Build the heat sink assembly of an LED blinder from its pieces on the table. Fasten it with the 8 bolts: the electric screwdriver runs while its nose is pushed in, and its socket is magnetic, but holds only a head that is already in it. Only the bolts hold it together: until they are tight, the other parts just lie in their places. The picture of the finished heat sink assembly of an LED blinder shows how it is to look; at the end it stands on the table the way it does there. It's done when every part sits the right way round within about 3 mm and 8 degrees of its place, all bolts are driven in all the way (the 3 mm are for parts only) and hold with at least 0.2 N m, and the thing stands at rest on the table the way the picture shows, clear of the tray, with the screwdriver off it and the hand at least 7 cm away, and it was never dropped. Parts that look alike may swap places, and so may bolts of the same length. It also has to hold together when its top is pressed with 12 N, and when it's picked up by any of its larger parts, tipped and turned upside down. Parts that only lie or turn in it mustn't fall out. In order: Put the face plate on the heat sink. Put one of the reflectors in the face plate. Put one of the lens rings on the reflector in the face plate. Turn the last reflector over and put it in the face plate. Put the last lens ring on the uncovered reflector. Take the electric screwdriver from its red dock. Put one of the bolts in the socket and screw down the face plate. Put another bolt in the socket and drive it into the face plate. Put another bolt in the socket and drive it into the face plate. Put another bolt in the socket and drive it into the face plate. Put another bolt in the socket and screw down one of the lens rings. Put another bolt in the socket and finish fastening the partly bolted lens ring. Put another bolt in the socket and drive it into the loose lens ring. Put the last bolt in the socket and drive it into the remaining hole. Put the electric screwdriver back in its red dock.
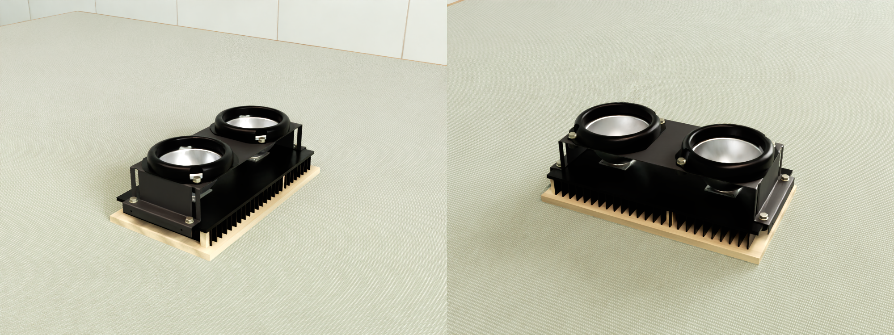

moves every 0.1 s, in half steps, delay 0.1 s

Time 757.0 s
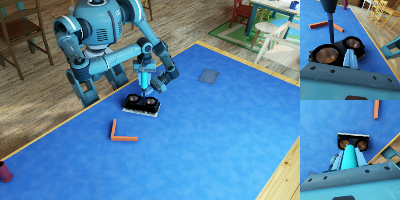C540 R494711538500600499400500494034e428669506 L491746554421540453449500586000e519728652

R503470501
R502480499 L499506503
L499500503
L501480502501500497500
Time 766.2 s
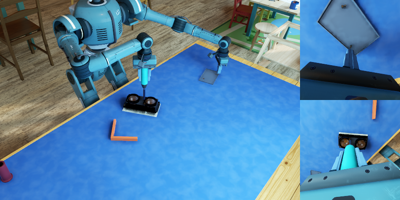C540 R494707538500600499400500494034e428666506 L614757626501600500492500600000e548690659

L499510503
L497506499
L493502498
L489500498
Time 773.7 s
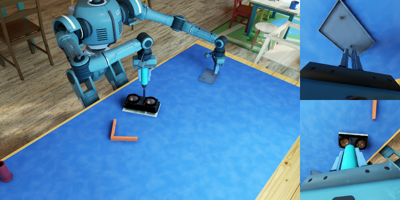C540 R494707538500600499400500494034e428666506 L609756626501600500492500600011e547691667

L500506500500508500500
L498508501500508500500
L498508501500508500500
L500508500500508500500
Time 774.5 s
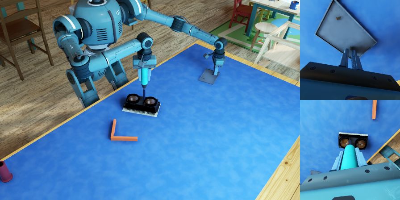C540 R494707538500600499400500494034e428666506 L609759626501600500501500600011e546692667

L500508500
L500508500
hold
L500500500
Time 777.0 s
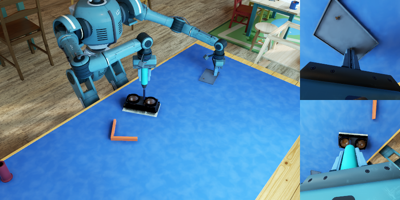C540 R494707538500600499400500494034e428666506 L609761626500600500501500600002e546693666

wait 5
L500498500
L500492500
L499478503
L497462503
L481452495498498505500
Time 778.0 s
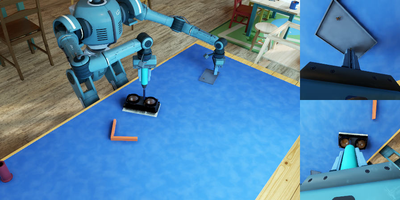C540 R494707538500600499400500494034e428666506 L609759626501600500501500600002e546692667

L452450476492494514500
L427456462491492521500
L414466456489490526500
L411474453487490528500
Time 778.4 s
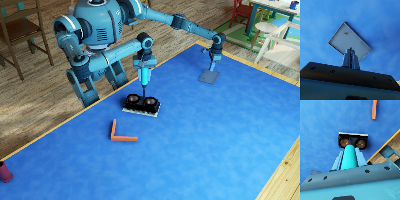C540 R494707538500600499400500494034e428666506 L598748621491599495497505600002e546691672

L411482453488490530500
L411486453488490530500
L411488453488488530500e494512507
L412486455490488530500
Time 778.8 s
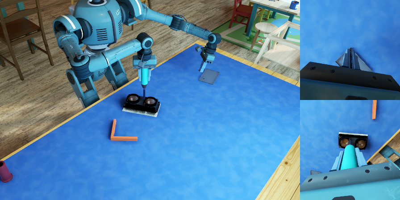C540 R494707538500600499400500494034e428666506 L579744611472595485487512598002e545694674

L410486455490490530500
R500496500 L407486454491490531500
R500490500 L409488452491490531500
R500480504500498500500 L408490450491490531500
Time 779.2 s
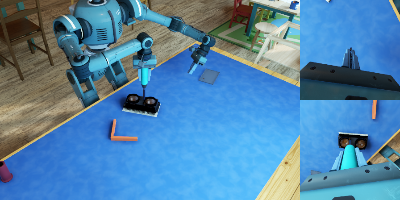C540 R494706538500600499400500494034e428666506 L560741601454585476477514596002e543697676

R501466513500492500500e503468503 L408492450493492531500
R501458525500480500500e508456505 L409492452493492531500
R502454540500468500500 L411492453493492531500
R504458554500460500500e522454517 L413492452493492531500
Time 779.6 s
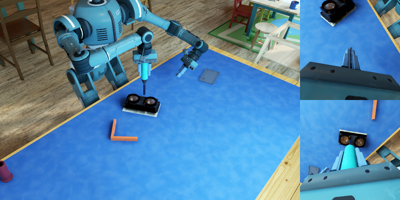C540 R495699541500600499401500484034e430660507 L541739591438572468467513594002e540703674

R507464562500456500500 L413494452493492531500e483536489
R505470564500452500500 L414492454493494531500
R502476566500450500500 L413490457495494532500
R501486564499452498500 L412494455495494532500
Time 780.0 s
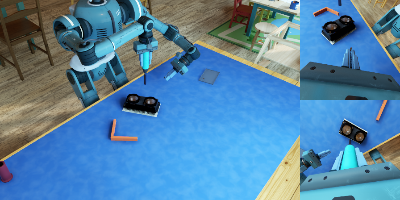C540 R496693554500600499412500453034e435653511 L522738581426555462460509591002e536710672

R504496561499454498500 L411492453495494532500
R504510550500462500500 L414494454494496530500
R501528532501476502500 L422496459496496527500
R499532513500488500500 L440498467497496520500
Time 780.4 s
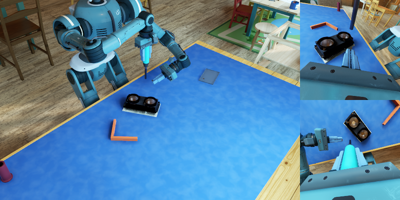C540 R496693565501600499429500430034e442652516 L506736572417538458456503590002e530718667

R500524504 L459500477497498514500
R500512500 L478498487499500509500
L492500495500500504500
hold
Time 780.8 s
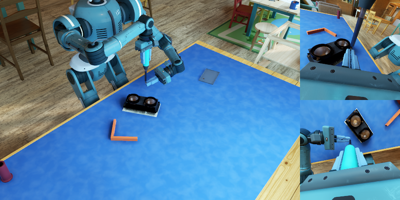C540 R496698567501600499433500426034e443655516 L496736567414527456455499589002e525723664

hold
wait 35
R501502502
R501504502
R500506500
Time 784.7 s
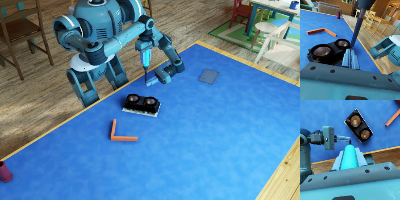C540 R496698567501600499432500426034e443656516 L496736567414527456455500589002e525723664

R500504500
R500504500
R500504500
R500504500
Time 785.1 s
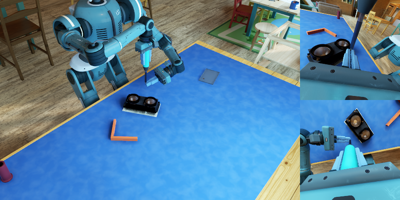C540 R496700567501600499432500426034e443656516 L496736567414527456455500589002e525723664

R500504500 L500498500
R500504500 L500498500
R500498500 L500498500
hold
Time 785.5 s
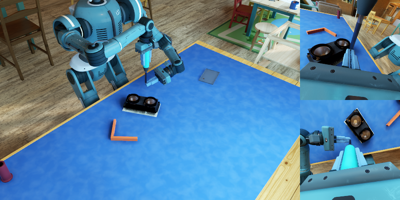C540 R497701567501600499432500426034e443657516 L496736567414527456454499589002e525723664

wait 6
R500498500
R500496500
hold
R498496501
R498498501
R498500501
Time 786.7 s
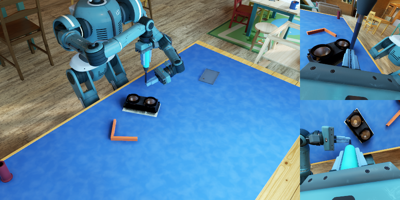C540 R497700567501600499432500426034e443656516 L496736567414527456455500589002e525723664

R500502500500488500500
R500504500501464502500
R498504501501446502500
R498502501500436500500
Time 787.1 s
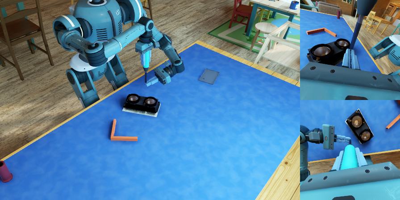C540 R497700567501600499441500419034e443657516 L496736567414527456455499589002e525723664

R498498501500434500500
R500498500501436502500
R500498500501460502500
R498498501501508502500
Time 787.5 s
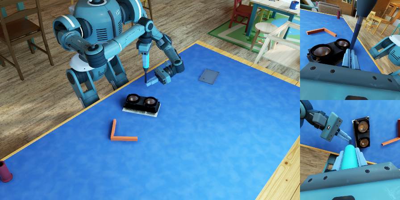C540 R497701567502600500484500401034e443658515 L496736567414527456455500589002e525723664

R498498501500548500500
R498500501500564500500
R500500500501566502500
R500498500501564502500
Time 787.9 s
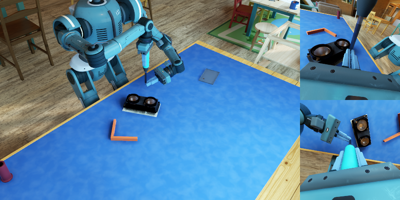C540 R496701567502600500462500407034e443658515 L496736567414527456455500589002e525723664

R500498500500564500500
R498498501500568500500
R500498500500570500500
R500500500501572502500
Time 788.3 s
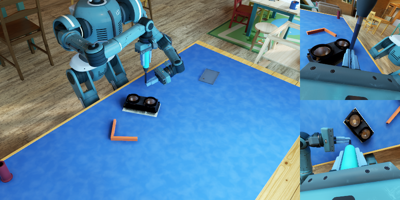C540 R496701567501600499428500430034e443657516 L496736567414527456455500589002e525723664

R500500500501552502500
R500500500500510500500
R500498500500482500500
hold
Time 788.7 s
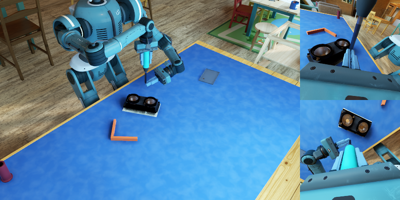C540 R496701567500600499406500465034e443656516 L496736567414527456455500589002e525723664

hold
hold
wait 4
R500496500
hold
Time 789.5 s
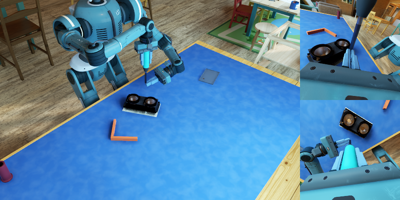C540 R496701567501600499410500457034e443657516 L496736567414527456455500589002e525723664

hold
hold
R498496501
hold
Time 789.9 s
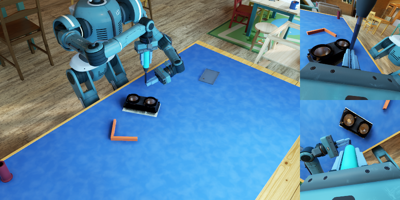C540 R496701567501600499410500457034e443657516 L496736567414527456455500589002e525723664

hold
R500496500
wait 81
L500502500502500499514
L500502500502500499507
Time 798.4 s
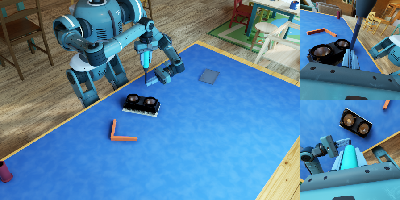C540 R496701567501600499410500457034e443656516 L496736567414527456455500589002e525723664

L500502500
hold
hold
R500492500 L503498501
R498484501 L510496503
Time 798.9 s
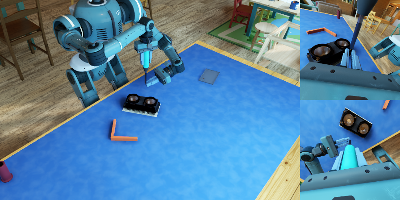C540 R496700567501600499410500457034e443656516 L496736567414527456455499589008e525723664

R498470501 L521494505500502496500
R495464493 L529496502501504491500
R483486472 L521502483504508483500
R466522451 L509510462510512475492
